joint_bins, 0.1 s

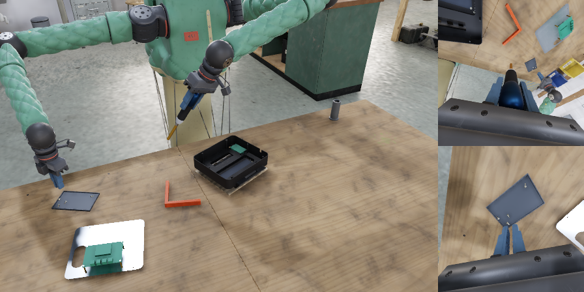R joints 61 90 -79 102 -94 72 -115, 584 -725 101, 0 0 -100, 80 60 0, 8. L joints 109 13 -107 96 -48 52 87, 678 -247 355, -23 -48 -85, 38 -85 37, 34. Torso joints 691. Camera 1693 -548 913, -76 31 -57, 39 92 -2

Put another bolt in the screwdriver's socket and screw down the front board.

126 127 128 127 128 127 104 21 128 128 128 128 128 128 128 0 128
